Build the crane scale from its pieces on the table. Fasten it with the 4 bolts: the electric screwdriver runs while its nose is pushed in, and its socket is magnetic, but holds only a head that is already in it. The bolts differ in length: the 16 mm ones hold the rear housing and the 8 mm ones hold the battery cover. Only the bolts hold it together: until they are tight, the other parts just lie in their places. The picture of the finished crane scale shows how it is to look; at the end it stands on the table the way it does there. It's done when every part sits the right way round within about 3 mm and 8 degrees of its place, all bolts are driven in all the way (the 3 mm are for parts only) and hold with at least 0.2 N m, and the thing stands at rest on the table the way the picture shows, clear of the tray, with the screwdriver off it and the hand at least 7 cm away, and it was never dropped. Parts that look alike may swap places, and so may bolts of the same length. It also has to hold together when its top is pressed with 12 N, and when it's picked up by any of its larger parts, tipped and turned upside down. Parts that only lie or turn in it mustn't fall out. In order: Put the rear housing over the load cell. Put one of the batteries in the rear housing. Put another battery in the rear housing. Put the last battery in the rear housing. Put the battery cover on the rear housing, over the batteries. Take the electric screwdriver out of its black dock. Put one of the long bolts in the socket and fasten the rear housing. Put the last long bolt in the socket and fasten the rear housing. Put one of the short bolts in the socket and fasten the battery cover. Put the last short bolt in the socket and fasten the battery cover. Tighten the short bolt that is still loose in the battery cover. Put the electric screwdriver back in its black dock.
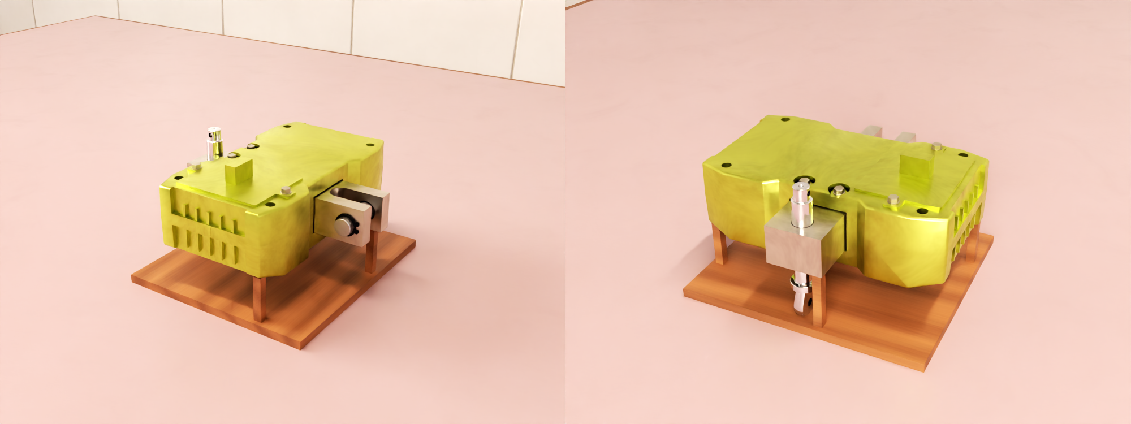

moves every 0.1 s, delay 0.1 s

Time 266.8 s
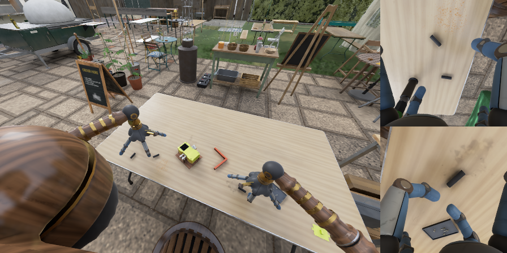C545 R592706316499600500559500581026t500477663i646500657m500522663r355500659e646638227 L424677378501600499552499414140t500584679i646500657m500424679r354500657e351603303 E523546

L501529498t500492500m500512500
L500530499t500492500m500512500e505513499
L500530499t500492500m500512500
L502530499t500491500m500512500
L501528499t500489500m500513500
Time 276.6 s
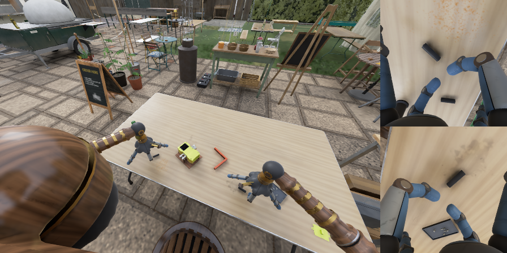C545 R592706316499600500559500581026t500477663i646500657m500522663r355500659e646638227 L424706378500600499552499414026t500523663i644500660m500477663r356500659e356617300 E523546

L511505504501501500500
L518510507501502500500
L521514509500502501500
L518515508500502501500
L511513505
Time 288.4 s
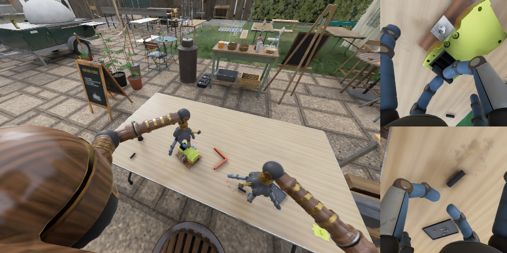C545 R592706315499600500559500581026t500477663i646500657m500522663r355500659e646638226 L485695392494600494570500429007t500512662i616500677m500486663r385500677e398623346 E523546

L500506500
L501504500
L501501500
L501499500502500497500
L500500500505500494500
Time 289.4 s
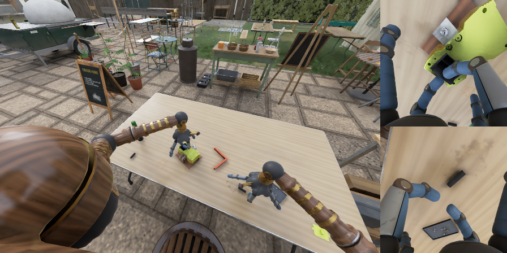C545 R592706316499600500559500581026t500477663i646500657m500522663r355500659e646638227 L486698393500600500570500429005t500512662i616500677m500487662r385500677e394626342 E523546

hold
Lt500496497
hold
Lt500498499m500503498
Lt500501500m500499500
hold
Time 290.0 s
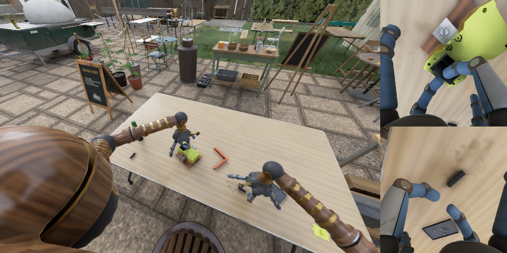C545 R592706316499600500559500581026t500477663i646500657m500522663r355500659e646638227 L486698393501600500570500429005t500512663i616500677m500487662r385500677e394626341 E523546

Lt500502500m500498500
Lt500503500m500498500
Lm500497500
Lt500502500i502500499m500498500r498500499
Li515500492m500499500r486500493
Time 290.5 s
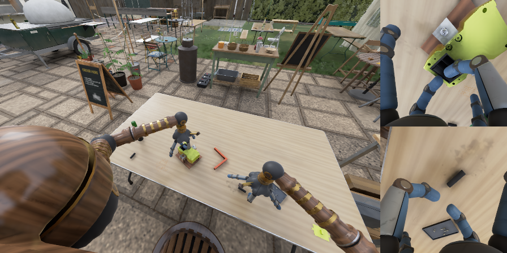C545 R592706316499600500559500581026t500477663i646500657m500522663r355500659e646638227 L486698393501600500570500429011t500515663i616500677m500484662r385500677e394626341 E523546

Lt500504500i517500491m500497500r483500491
Lt500504500i517500490r479500488
Li516500489r482500488
Li513500490m500499501r487500490
L500497499t500503500m500497501r493500494
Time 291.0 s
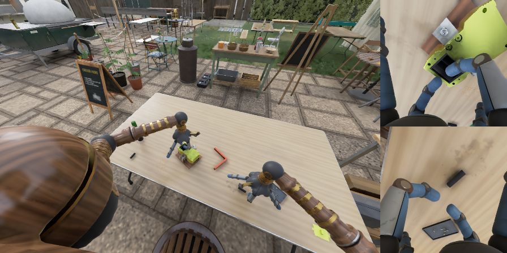C545 R592706316499600500559500581026t500477663i646500657m500522663r355500659e646638227 L486698393501600500570500429019t500519663i639500664m500481662r359500662e394626341 E523546

L500494499t500501500i505500496m500499500
L500491499t500506500m500494500r496500496
L500488499t500506500m500494500r498500498
L500485499m500494500r498500498e501492507
L500483500t500504500m500495500r497500497
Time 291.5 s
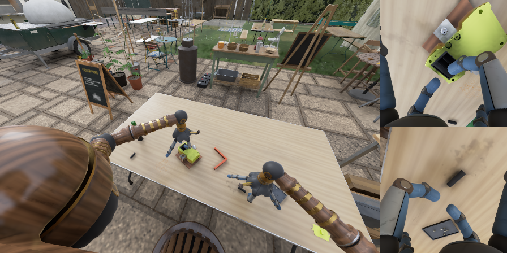C545 R592706316499600500559500581026t500477663i646500657m500522663r355500659e646638227 L486694393501600500570500429031t500526663i645500659m500475663r356500660e394625342 E523546

L500484500t500504500i502500498m500495500
L500487499t500508502m500490503
L500491499t500510508m500486511
L500495499t500512513m500486514
hold
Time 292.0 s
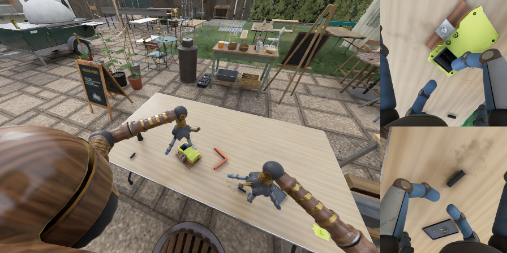C545 R592706316499600500559500581026t500477663i646500657m500522663r355500659e646638227 L486687393501600500570500429055t500537668i644500659m500462670r357500660e393622344 E523546

Lm500496505
Lt500502502
Lt500501500
Lt500502501
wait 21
L497500498i502500498m500501500r497500498
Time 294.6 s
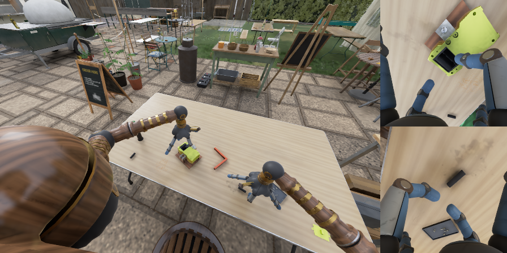C545 R592706315499600500559500581026t500477663i646500657m500522663r355500659e646638227 L486687393501600500570500429070t500545678i644500659m500455677r357500660e393622344 E523546

L486502497500498500500t500496499i501500499m500506498r499500499
L473504494500496500500t500492497i498500502m500511496r502500502e482501486
L461506491500494500500t500486495i496500504m500521492r507500506
L453507489500494500500t500487494i493500506m500519492r508500506
L448508489499493500500t500483490i492500506m500524486r508500506e468502466
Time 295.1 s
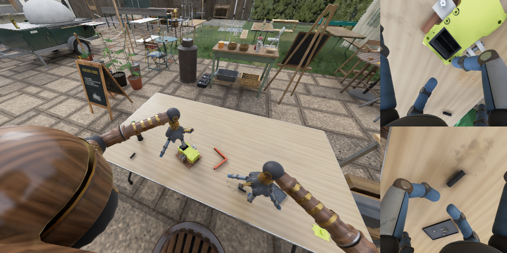C545 R592706315499600500559500581026t500477663i646500657m500522663r355500659e646638226 L473689390501600501575500433044t500534674i640500663m500470672r359500662e385623337 E523546

L446508490499493500500t500488491i492500506m500517484r508500506
L446509491500493501500t500508498i508500493m500486497r490500492e471499465
L448510490500492501500t500510498i510500492m500482502
L448509489500492501500t500511497i510500492m500481504r491500492e476498465
L449509488499493500500t500501497i505500495m500495501r496500496
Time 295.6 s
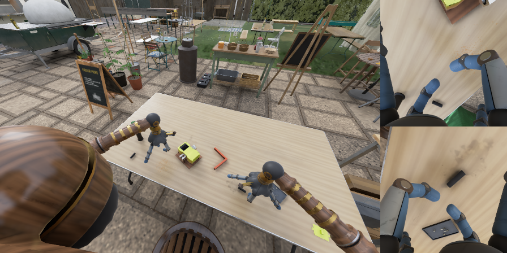C545 R592706316499600500559500581026t500477663i646500657m500522663r355500659e646638227 L444695385501600500583500444040t500531666i643500661m500472663r356500660e368624316 E523546

L449508488499493500500t500499498m500499500
L450509487500493501500m500503500e482496465
L450510487500493501500t500498500m500501500
L450510488500493500500t500496498i504500497m500505497r502500502
L450509489500492500500t500490495i501500499m500513492r506500505e488496470
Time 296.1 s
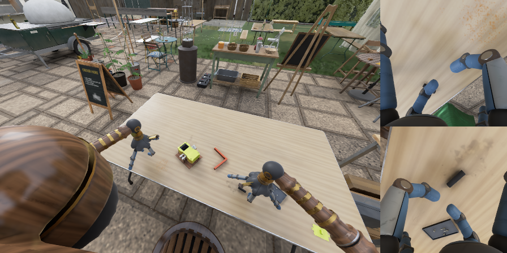C545 R592706316499600500559500581026t500477663i646500657m500522663r355500659e646638227 L416701379501600500590499456041t500530663i641500662m500470663r354500657e357622295 E523546

L450508490500492501500t500489494i497500503m500515491r508500506e487489476
L454508490500493501500t500486492i493500506m500519488r508500506e480469487
L458506491500494500500t500489494i492500506m500515491r508500506e476450498
L465504492500496500500t500495499i492500506m500507499r508500505e481453502
L474502494500497500500t500509509i502500498m500487513r495500496e488467502
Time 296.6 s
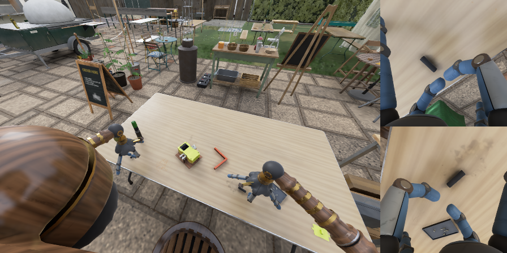C545 R592706316499600500559500581026t500477663i646500657m500522663r355500659e647638227 L391706374500600500595500468001t500513653i635500667m500492649r365500666e348610284 E523546

L485501496500498500500i511500491r488500491
Li511500491e498494502
Li509500493
hold
hold
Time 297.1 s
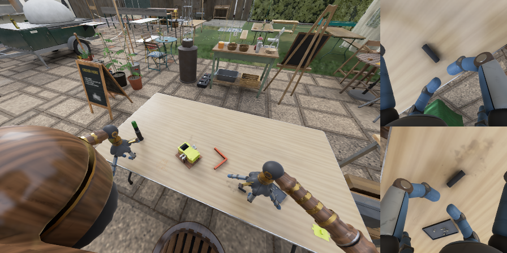C545 R592706316499600500559500581026t500477663i646500657m500522663r355500659e647638227 L385706373500600500595500470025t500523663i646500658m500478663r355500658e344600284 E523546

hold
hold
Li502500498
hold
hold
hold
hold
Li503500497
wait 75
R497503502
R490509507
R484514511
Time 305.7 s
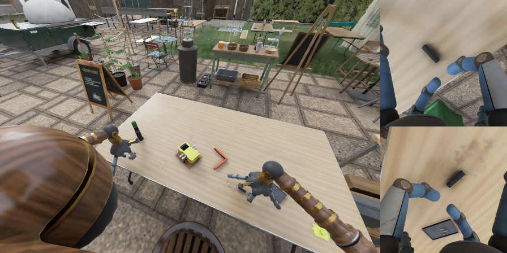C545 R592707316499600500559500581026t500477663i646500657m500522663r355500659e646638228 L386706373500600500595500470026t500523663i644500660m500478663r354500658e344600284 E523546

R481515512500499499500
R484515509
R491514505501500500500
R496511501
R499507499
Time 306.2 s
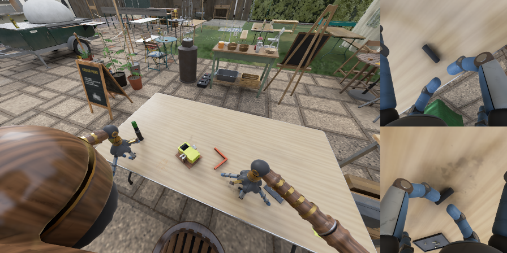C545 R584715322500600499559500581026t500477663i646500657m500522663r355500659e640644235 L386706373500600500595500470026t500523663i644500660m500478663r354500658e344600283 E523546

R500504499
R500502499
hold
R501500499
hold
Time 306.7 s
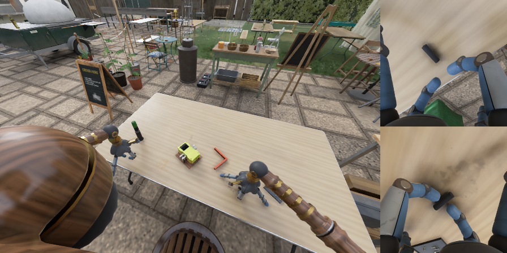C545 R583717322500600500559500581026t500477663i646500657m500522663r355500659e640644235 L386706373500600500595500470026t500523663i644500660m500478663r354500658e344600284 E523546

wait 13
Rt500504500m500496500
Rt500505500m500495500
Rt500505500m500495500
Rt500505500m500495500
Rt500505500m500495500
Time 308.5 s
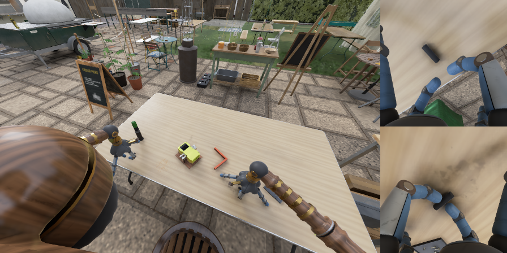C545 R583717322500600500559500581016t500482663i646500657m500518663r355500659e640644235 L386706373500600500595500470026t500523663i644500660m500478663r354500658e344600284 E523546

Rt500505500m500495500
Rt500505500m500495500
Rt500501500m500499500
Rt500501498i498500501m500496497r500500499
Rt500502497i494500505m500494495r502500502
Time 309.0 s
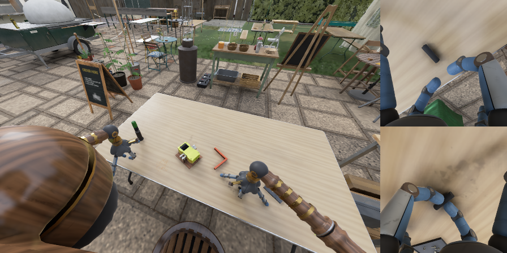C545 R584717322500600500559500581008t500487663i646500658m500514664r355500659e640644235 L386706373500600500595500470026t500523663i644500660m500478663r354500658e344600284 E523546

Ri492500506r504500504
Rt500504498i493500505m500494496r504500503
Rt500505497i492500506m500493495r505500504
Ri493500505r506500505
Rt500506496i492500505m500492494r508500506
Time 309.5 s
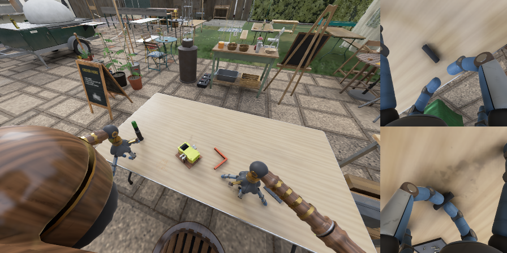C545 R583717322500600500559500581007t500487663i635500665m500513663r362500665e640644235 L386706373500600500595500470026t500523663i644500660m500478663r354500658e344600284 E523546

Ri492500505r506500504
Ri492500505r504500503
Ri493500504m500491494r501500501
R500495499i492500505
R501488498i492500505
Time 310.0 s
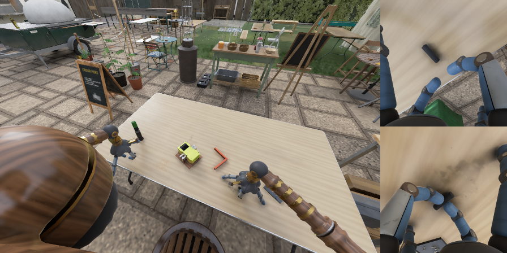C545 R583717322500600500559500581007t500487663i628500670m500514663r370500670e640644235 L386706373500600500595500470026t500523663i644500660m500478663r354500658e344600284 E523546

R501484499i493500504r501500500
R501483499i492500504
R500487499r501500501
Rr505500503
hold
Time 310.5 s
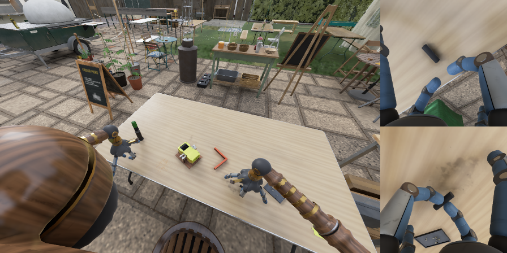C545 R584710322500600500559500581007t500487663i616500677m500514663r371500671e641643235 L386706373500600500595500470026t500523663i644500660m500478663r354500658e344600284 E523546

Rr502500501
Rr502500501
Rr502500501
hold
Rr502500501
Rr502500501
hold
Rr502500501
hold
hold
Rr501500500
hold
Rr501500500
Rr503500501
hold
Rr503500501
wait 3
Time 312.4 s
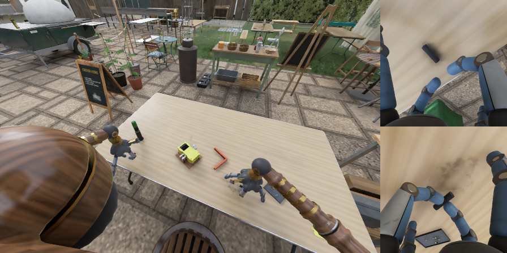C545 R584710322500600500559500581007t500487663i616500677m500514663r384500677e641643235 L386706373500600500595500470026t500523663i644500660m500478663r354500658e344600284 E523546

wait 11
R499496500
R493487504
R487477509
R481468513500499500500e501490532
R476464515500498500500e507476544
R472466519500495500500e506471552
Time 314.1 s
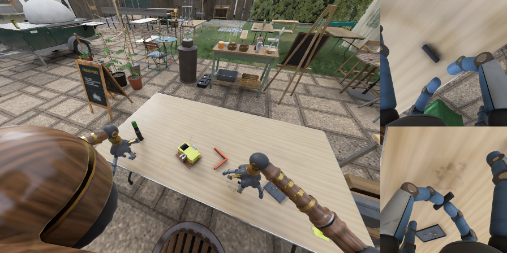C545 R578701326500600500558500581007t500487663i615500677m500514663r384500677e641641244 L386706373500600500595500470026t500523663i644500660m500478663r354500658e344600284 E523546

R468472523501491500500e502467556
R464480526501486500500
R461487528501482499500e482481553
R458495529501479499500
R457499530501477500500
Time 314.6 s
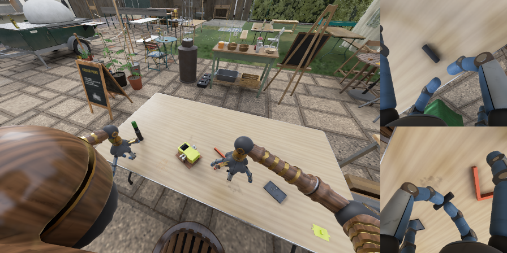C545 R559688339501600501540499592007t500487663i615500677m500514663r384500677e638627273 L386707373500600500595500470026t500523663i644500660m500478663r354500658e344600283 E523546

R457500530501476500500e470485546
R457499529501476499500
R457499530502476499500
R457500531502476499500e462484539
R458500532501476499500
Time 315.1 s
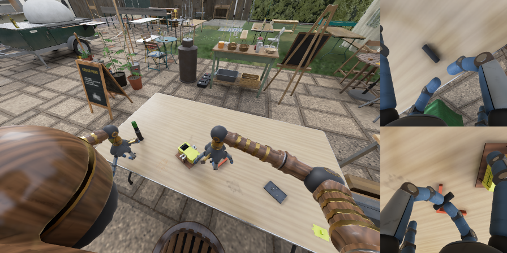C545 R533687358503600502492498600007t500487663i615500677m500514663r384500677e616616302 L386706372500600500595500470026t500523663i644500660m500478663r354500658e344600283 E523546

R459500532501476499500
R458500532501476499500
R458500531501476499500
R458500531501476499500m500492494
R459502530502478499500
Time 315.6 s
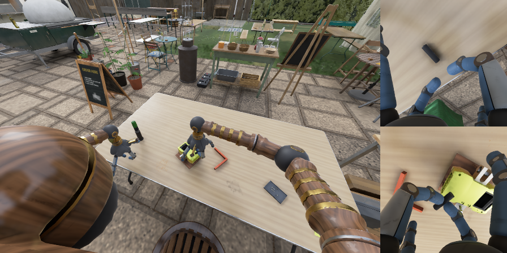C545 R511687374505600503452500588007t500487663i615500677m500513663r384500677e596610315 L386706372500600500595500470026t500523663i644500660m500478663r354500658e345600283 E523546

R464508527502482499500
R471514522501487499500
R482517515501493500500
R491515509
R499509503
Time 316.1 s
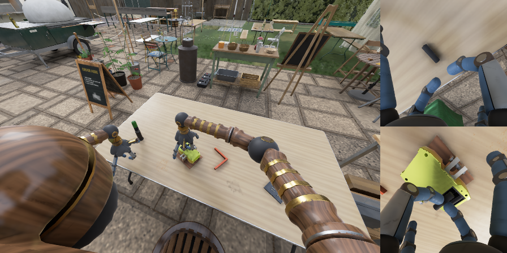C545 R493693387506600504429502570007t500487663i615500677m500514663r384500677e572607322 L386706372500600500595500470026t500523663i644500660m500478663r354500658e345600283 E523546

hold
R502500499
hold
R501499499501500500500
hold
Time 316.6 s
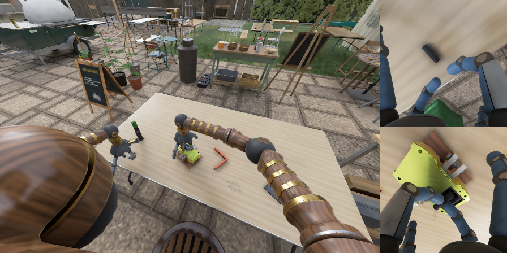C545 R492695388506600505429501570007t500487663i615500677m500514663r384500677e570608322 L386706372500600500595500470026t500523663i644500660m500478663r354500658e345600283 E523546

hold
hold
hold
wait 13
Re496496502
R501501499
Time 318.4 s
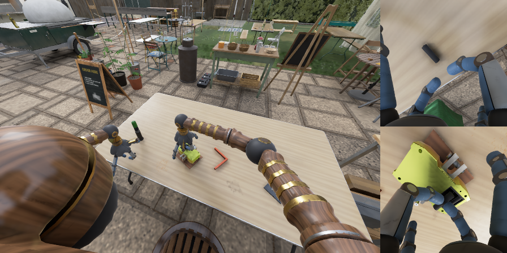C545 R492695388506600506429500570007t500487663i615500677m500514663r384500677e571608322 L386706372500600500595500470026t500523663i644500660m500478663r354500658e345600283 E523546

R501504499
R500505498
R500504498
R500503498499500501500t500506495
R500501498498500502500
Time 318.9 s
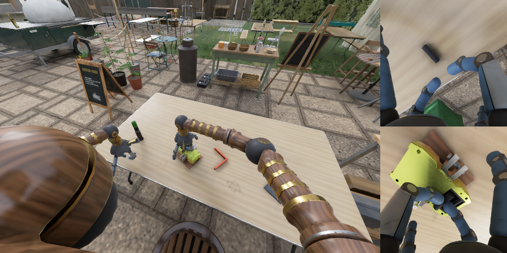C545 R492698388506600505429500570007t500487663i615500677m500514663r384500677e571608322 L386706372500600500595500470026t500523663i644500660m500478663r354500658e345600283 E523546

R500500498497500504500
R501501499496500505500m501492495
R501501500497500504500
hold
Rm500493495
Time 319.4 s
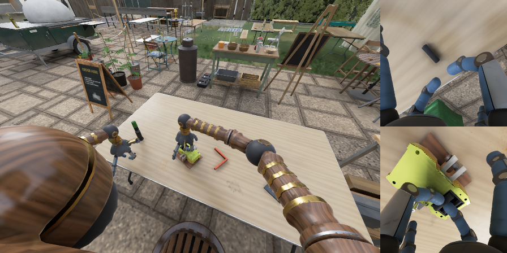C545 R491699388499600500429500570005t500488662i615500677m500512662r384500677e571610321 L386706372500600500595500470026t500523663i644500660m500478663r354500658e345600283 E523546

Rt500504497
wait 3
Rt500503498m500496497
Rt500501499m500499499
Rt500499500m500501500
Rt500498500m500502500
Rt500497500m500502500
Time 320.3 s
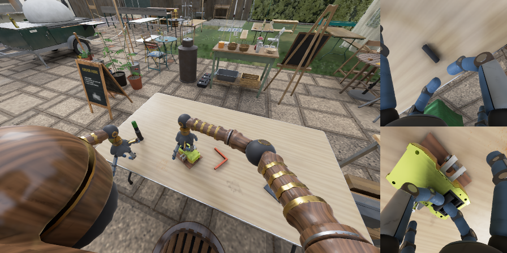C545 R491699388499600500429500570005t500488662i615500677m500513663r384500677e571610321 L386706372500600500595500470026t500523663i644500660m500478663r354500658e345600283 E523546

Rt500497500m500503500
Ri506500497r494500497
Ri509500496r491500496
Rt500496500i514500493m500504500r486500493
Ri517500490r484500490
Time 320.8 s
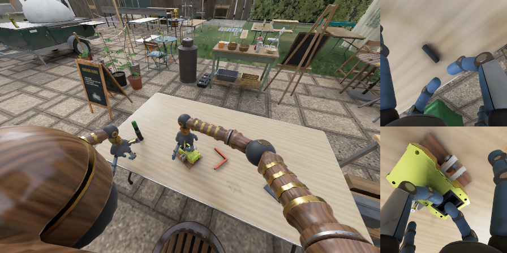C545 R491699388499600500429500570012t500484662i620500675m500516662r380500675e571610321 L386706372500600500595500470026t500523663i644500660m500478663r354500658e345600283 E523546

Ri516500489r484500489
Rt500499501i513500490r485500489
R501498498t500497501i510500492m500503501
R501495499i507500494r494500495
R501492499t500496500m500504500r497500497
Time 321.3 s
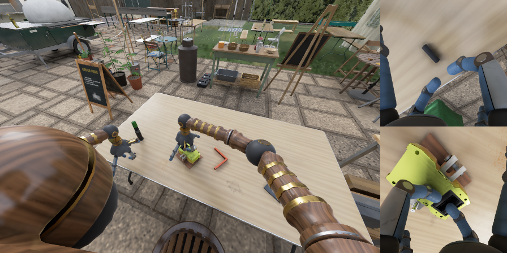C545 R491698388499600500429500570020t500480663i641500661m500520663r358500661e571610321 L386706372500600500595500470026t500523663i644500660m500478663r354500658e345600283 E523546

R501489499t500492500m500508500
R501486499t500497500i501500499m500503500
R500484499t500494500m500507500
R500484498t500498500m500503500r499500500
R500485498t500493501m500508502
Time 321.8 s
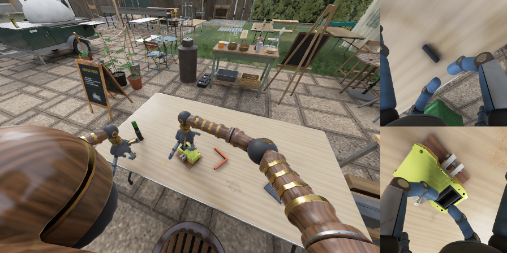C545 R492692388499600500429500570034t500473663i646500658m500526663r355500658e573608321 L386706372500600500595500470026t500523663i644500660m500478663r354500658e345600283 E523546

R500488499t500491506m500512509e496491504
Rt500485514m500512512
Rm500511512
R501499498
Rt500497503
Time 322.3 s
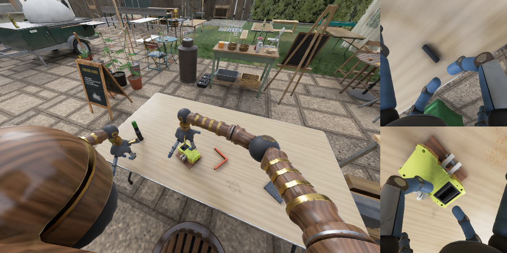C545 R492688388499600500429500570066t500457676i646500658m500542675r354500657e573605322 L386707372500600500595500470026t500523663i644500660m500478663r354500658e345600283 E523546

Rt500499500
hold
hold
Rt500501500
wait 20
R503499497m500500499
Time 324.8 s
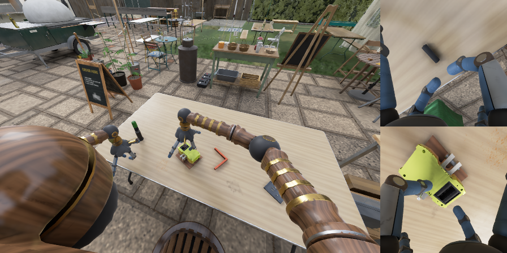C545 R492688388499600500429500570070t500456678i646500658m500545678r354500658e574605322 L386707372500600500595500470026t500523663i644500660m500478663r354500658e345600283 E523546

R512501490t500500499m500499499
R524502483500499500500t500501500m500499500
R535503477500498500500t500504499i498500502m500494499r501500501
R542503473499498500500t500508497i494500505m500489496r505500504e543508486
R544504471499498500500t500513494i492500506m500481492r508500507
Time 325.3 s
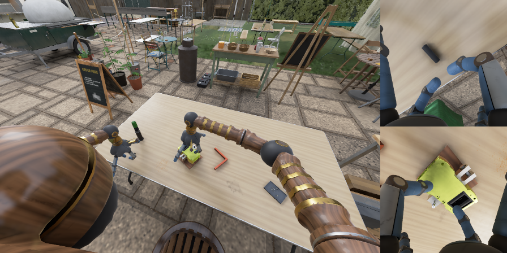C545 R503690381500600500428499569064t500458677i645500658m500541677r354500658e586609319 L386707372500600500595500470026t500523663i644500660m500478663r354500658e345600283 E523546

R544503471499498500500t500513495i492500506m500482492r508500506
R543503472499498500500t500514492i492500506m500481489r508500506e541505480
R543502473499498499500t500491501i498500502m500510499r503500502
R544502471499498499500t500492496i508500494m500513497r491500492
R544503470499497500500t500494495i511500492m500512497e539503473
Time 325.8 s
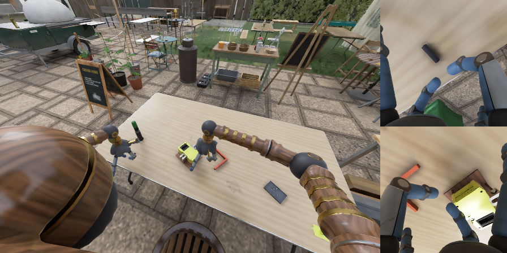C545 R527691366500600501425499566038t500468670i636500666m500526667r364500666e611612307 L386707372500600500595500470026t500523663i644500660m500478663r354500658e345600283 E523546

R544504471t500498497i509500493m500508501
R545504472499498499500t500498499m500504501r496500497
R545504472499498499500t500498501e534499470
R545504472499498500500t500500499m500500499
R544504472499498500500t500501498m500499498
